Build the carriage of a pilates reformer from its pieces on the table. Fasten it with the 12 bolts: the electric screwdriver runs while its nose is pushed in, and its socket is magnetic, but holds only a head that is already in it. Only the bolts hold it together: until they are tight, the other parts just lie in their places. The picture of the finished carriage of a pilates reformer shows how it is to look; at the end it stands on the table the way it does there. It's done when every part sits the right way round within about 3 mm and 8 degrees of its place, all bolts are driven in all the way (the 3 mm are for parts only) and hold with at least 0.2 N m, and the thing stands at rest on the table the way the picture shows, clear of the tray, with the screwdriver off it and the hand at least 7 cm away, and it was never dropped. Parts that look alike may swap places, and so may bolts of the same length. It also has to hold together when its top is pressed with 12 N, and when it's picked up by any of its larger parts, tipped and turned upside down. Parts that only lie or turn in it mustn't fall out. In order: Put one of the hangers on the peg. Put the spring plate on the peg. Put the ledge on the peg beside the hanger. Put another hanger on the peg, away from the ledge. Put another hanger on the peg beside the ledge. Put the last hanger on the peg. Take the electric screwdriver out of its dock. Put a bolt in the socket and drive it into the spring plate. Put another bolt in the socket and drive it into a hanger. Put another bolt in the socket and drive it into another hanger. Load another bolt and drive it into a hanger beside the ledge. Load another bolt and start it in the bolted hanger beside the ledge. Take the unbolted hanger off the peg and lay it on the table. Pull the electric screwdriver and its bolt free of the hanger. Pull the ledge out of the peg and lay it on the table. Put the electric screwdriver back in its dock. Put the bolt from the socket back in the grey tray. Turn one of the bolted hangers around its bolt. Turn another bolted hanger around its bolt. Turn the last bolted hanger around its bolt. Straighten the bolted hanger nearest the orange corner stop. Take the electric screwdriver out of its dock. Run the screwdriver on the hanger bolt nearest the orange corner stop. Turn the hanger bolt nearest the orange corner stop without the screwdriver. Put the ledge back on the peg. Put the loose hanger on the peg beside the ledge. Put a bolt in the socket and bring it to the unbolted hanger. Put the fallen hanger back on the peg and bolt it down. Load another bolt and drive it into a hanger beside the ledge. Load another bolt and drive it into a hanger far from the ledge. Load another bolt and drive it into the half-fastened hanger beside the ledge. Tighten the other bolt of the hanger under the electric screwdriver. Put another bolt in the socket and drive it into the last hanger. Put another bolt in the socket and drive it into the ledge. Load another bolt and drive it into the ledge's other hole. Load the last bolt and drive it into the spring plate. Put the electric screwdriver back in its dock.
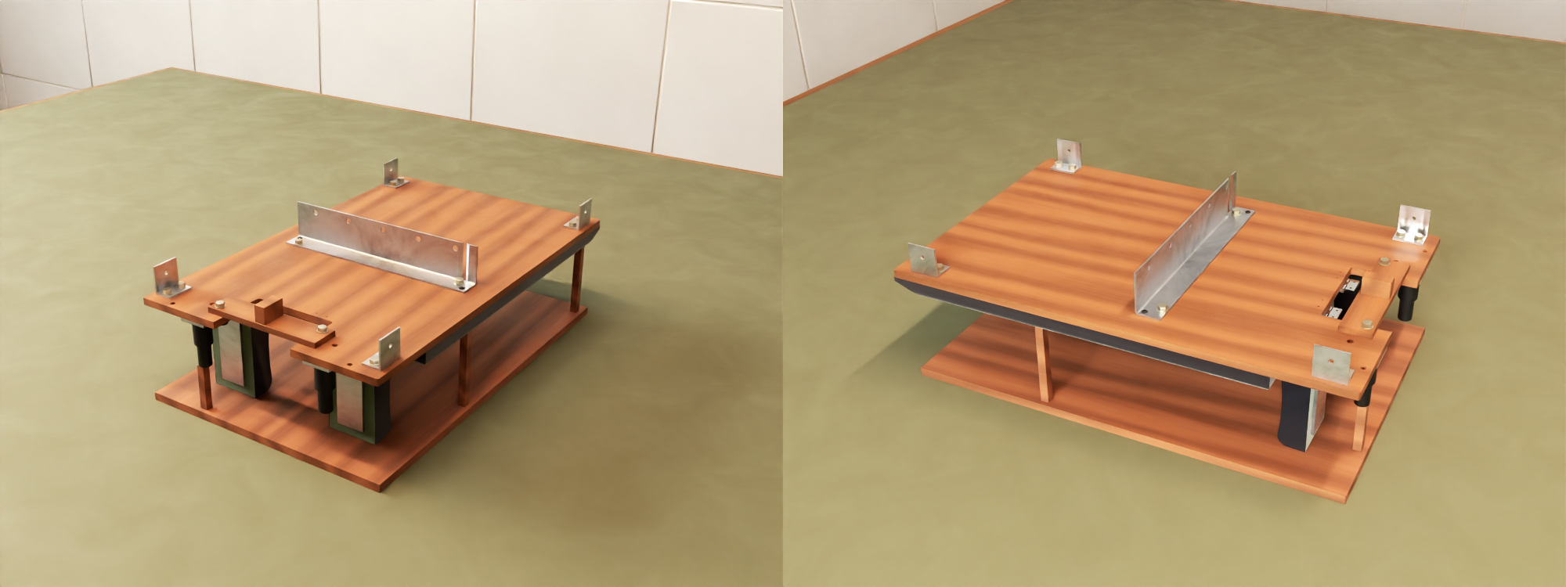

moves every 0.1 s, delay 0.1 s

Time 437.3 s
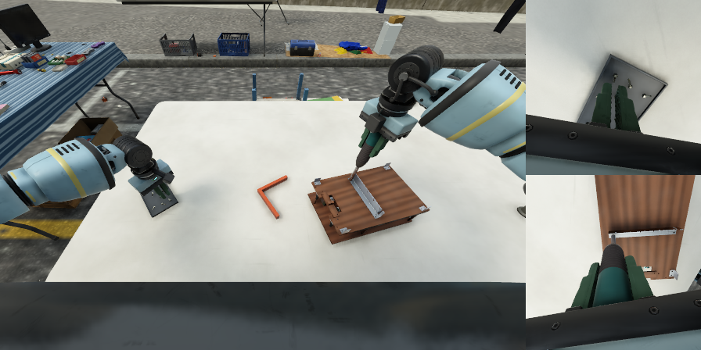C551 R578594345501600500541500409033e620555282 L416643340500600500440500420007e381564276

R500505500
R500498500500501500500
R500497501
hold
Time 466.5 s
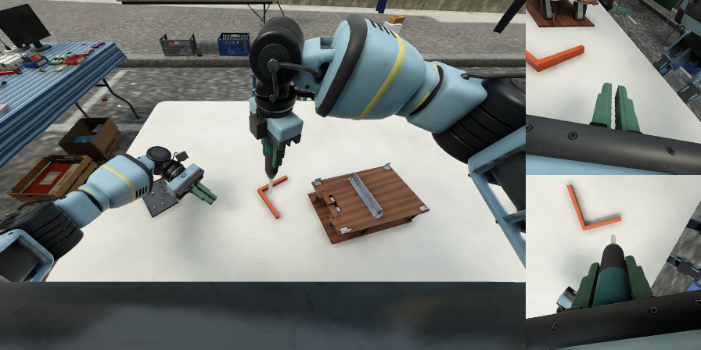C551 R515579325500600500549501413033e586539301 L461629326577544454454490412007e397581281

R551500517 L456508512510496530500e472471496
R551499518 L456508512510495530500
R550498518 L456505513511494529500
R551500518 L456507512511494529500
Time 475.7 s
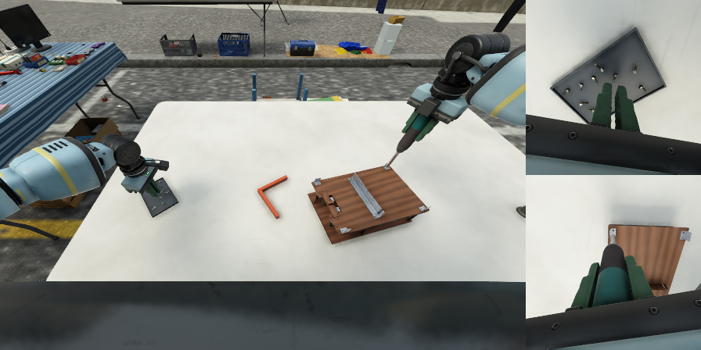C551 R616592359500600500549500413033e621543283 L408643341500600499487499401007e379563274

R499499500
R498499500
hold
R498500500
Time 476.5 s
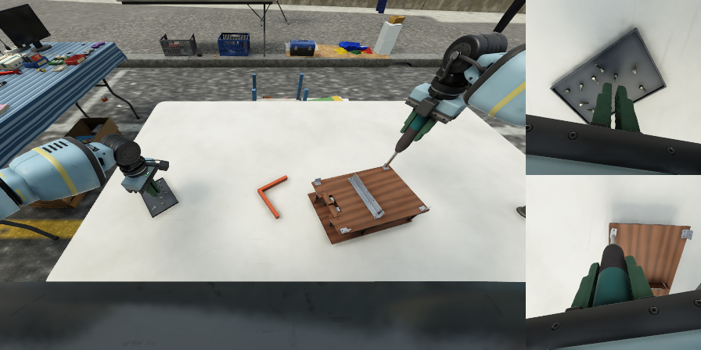C551 R614592359500600500549500413033e621543283 L408643341500600499486499401007e379563274

hold
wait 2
Re499511500
hold
hold
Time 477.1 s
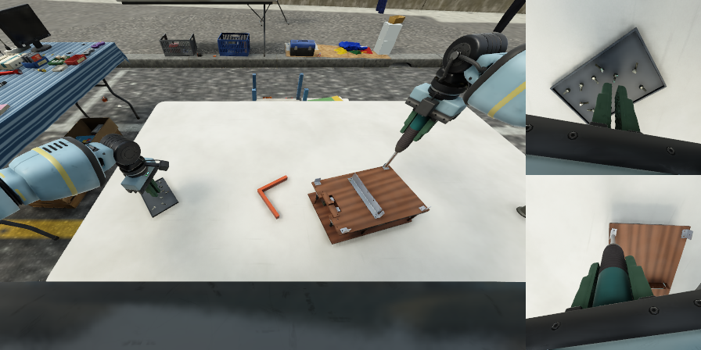C551 R614592359500600500549500413033e621546283 L408643341500600499487499401007e379564274

hold
R500499499
R500500499
R500501500
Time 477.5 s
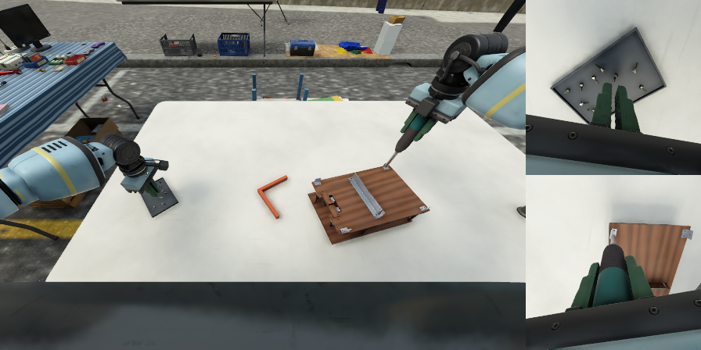C551 R614592359500600500549500413033e621546282 L408643341500600499487499401007e379563274

R500501500
R500501500
hold
R500500500
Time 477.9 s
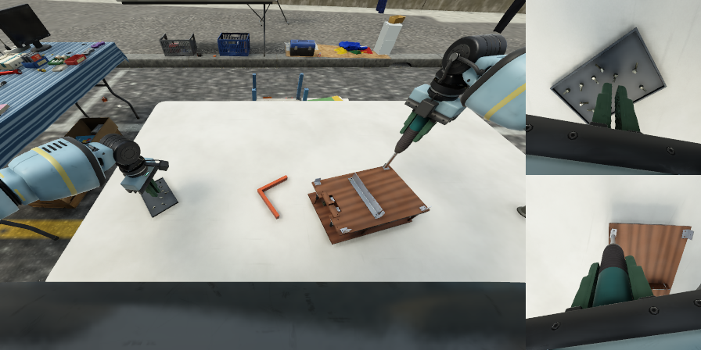C551 R614593359500600500549500413033e621546282 L408643341500600499487499401007e379563274

R500501500
hold
R500501500
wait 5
R500501500
hold
hold
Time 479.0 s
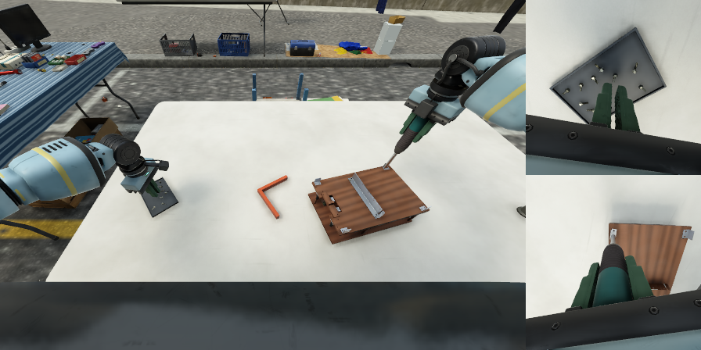C551 R614593359500600500549500413033e621547283 L408643341500600499486499401007e379563274

R500502500
R500506500
R500509500
hold
hold
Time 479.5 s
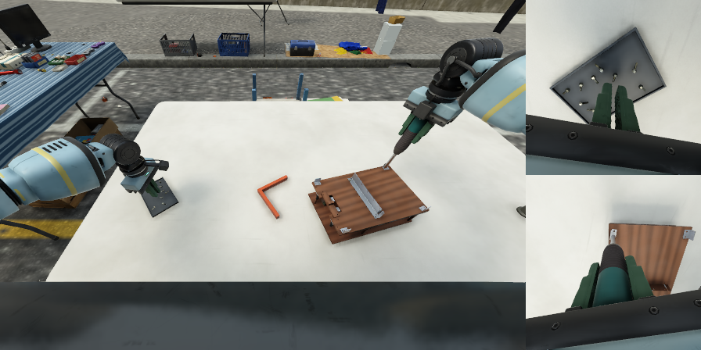C551 R614594359500600500549500413033e621547283 L408643341500600500487500401007e379563274

R501504501
R501504501
hold
R500505500
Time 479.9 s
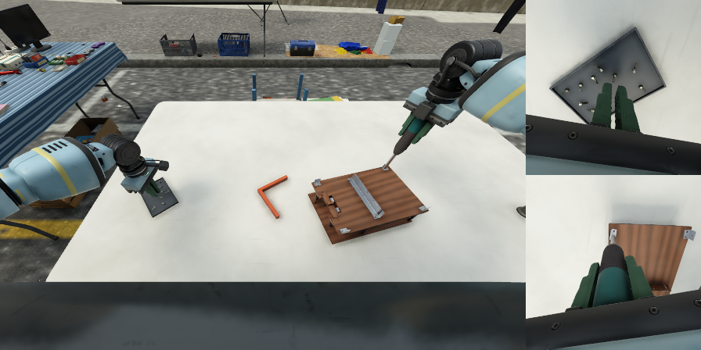C551 R614594359500600500549500413033e621547283 L408643341500600499487499401007e379563274

hold
hold
hold
R501504501
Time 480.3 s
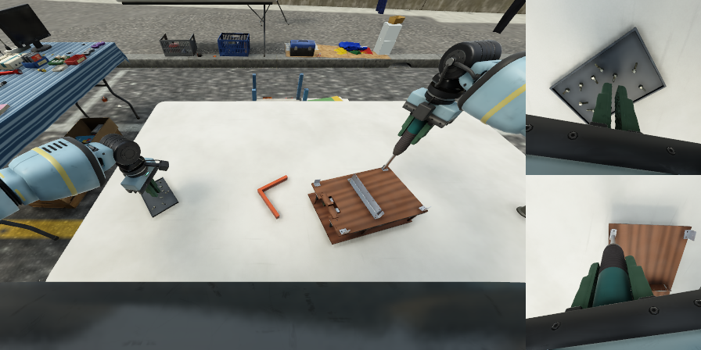C551 R614595359500600500549500413033e621547283 L408643341500600499486499401007e379563275

hold
R500505501
hold
hold
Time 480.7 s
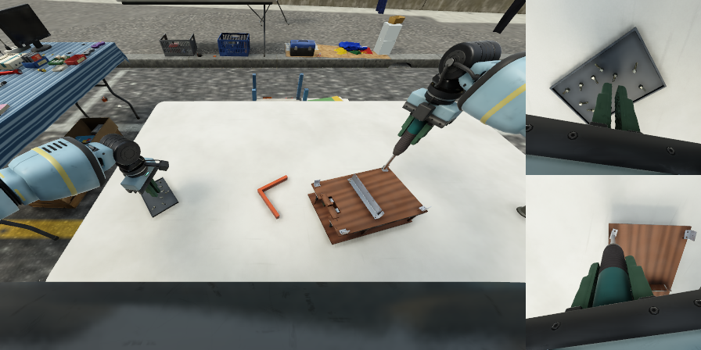C551 R614595359500600500549500413033e621548283 L408643341500600499486499401007e379563274

hold
hold
hold
hold
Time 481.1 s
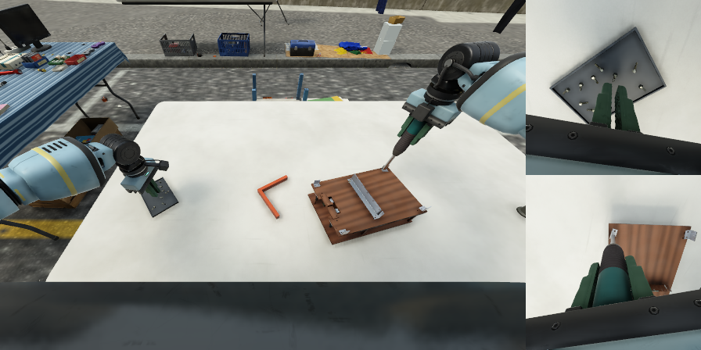C551 R614596359500600499549500413033e621548283 L408643341500600499487499401007e379563274

Re500506499
hold
R500498500
R500493500
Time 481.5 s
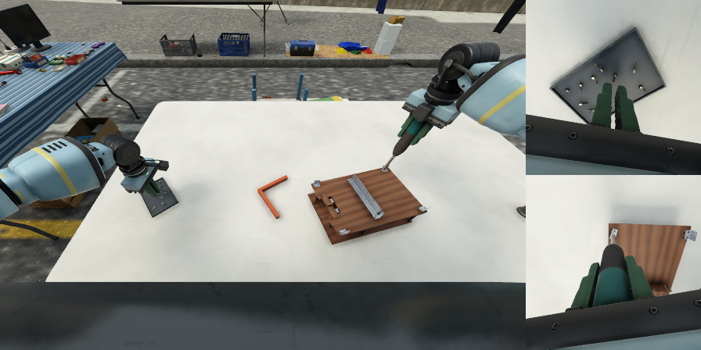C551 R614595359500600500549500413033e621549283 L408643341500600499487499401007e379563274

hold
hold
R500499501
hold
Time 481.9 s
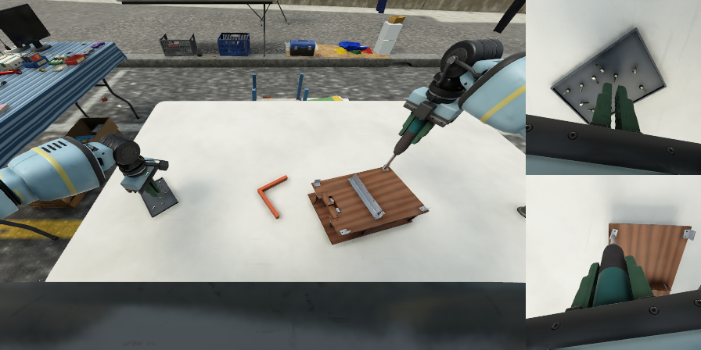C551 R614594358500600499549500413033e621548283 L408642341500600500487500401007e379563274

hold
hold
hold
R500500500
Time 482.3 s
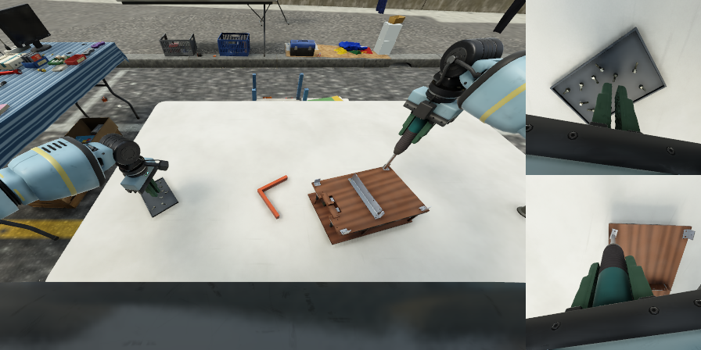C551 R614594359500600499549499413033e621548283 L408642341500600499487499401007e379563274

hold
hold
hold
hold
